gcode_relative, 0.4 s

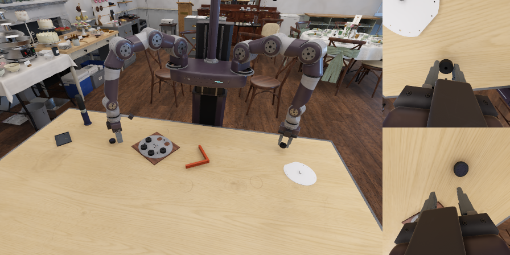R 387 -449 56, 0 1 -100, -83 -56 -1, 52. L 242 471 57, 0 0 -100, -33 -94 0, 34. Base. Camera 1168 115 782, -79 -15 -59, -20 98 2

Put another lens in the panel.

T1 G91 G1 X-12.6 Y-53.0 Z-5.1 A-0.2 B0.4 C9.3 S51.6
T2 G91 G1 X13.1 Y-92.0 Z-0.8 A-0.2 B-0.5 C-18.4 S26.8
